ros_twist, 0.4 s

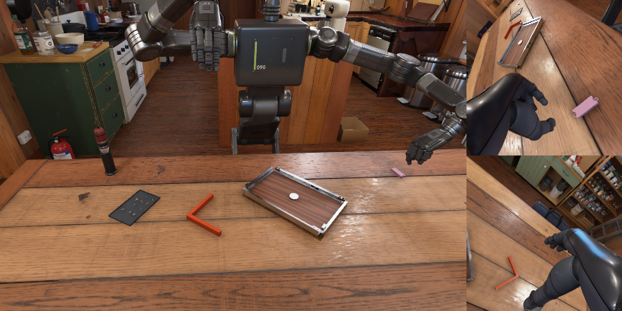R 462 -228 481, 0 0 -100, 100 0 0, 96, tips 15 -12 123, 21 106 124, 4 106 125, -13 107 122, -28 104 102. L 405 501 97, 1 -1 -100, -5 100 -1, 14, tips 15 -27 124, 15 -67 125, 7 -43 74, -10 -40 66, -22 -39 59. Base. Camera 1195 -221 658, -84 5 -54, 6 100 0

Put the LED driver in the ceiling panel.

right_twist: {linear: {x: 0.000, y: 0.000, z: 0.000}, angular: {x: 0.00, y: 0.00, z: 0.00}}
right_gripper: {position: 0.096}
right_thumb: {thumb_x: 0.000, thumb_y: 0.000, thumb_z: 0.000}
right_index: {index_x: 0.000, index_y: 0.000, index_z: 0.000}
right_middle: {middle_x: 0.000, middle_y: 0.000, middle_z: 0.000}
right_ring: {ring_x: 0.000, ring_y: 0.000, ring_z: 0.000}
right_little: {little_x: 0.000, little_y: 0.000, little_z: 0.000}
left_twist: {linear: {x: -0.012, y: 0.018, z: -0.034}, angular: {x: 0.01, y: 0.00, z: -0.11}}
left_gripper: {position: 0.014}
left_thumb: {thumb_x: 0.000, thumb_y: 0.000, thumb_z: 0.000}
left_index: {index_x: 0.000, index_y: 0.000, index_z: 0.000}
left_middle: {middle_x: 0.000, middle_y: 0.000, middle_z: 0.000}
left_ring: {ring_x: 0.000, ring_y: 0.000, ring_z: 0.000}
left_little: {little_x: 0.000, little_y: 0.000, little_z: 0.000}
cmd_vel: {linear: {x: 0.000, y: 0.000}, angular: {z: 0.000}}
